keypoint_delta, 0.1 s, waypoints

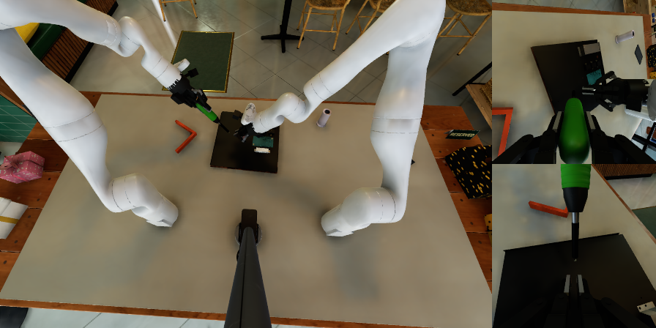R -31 718 510, -57 78 25, 32 -7 94, 8. L -169 604 552, 57 82 -10, 75 -57 -34, 31. Camera 805, 0 89 45, 100 0 0

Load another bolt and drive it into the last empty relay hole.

R508491509495501477494503487 L501499499492507505506496498
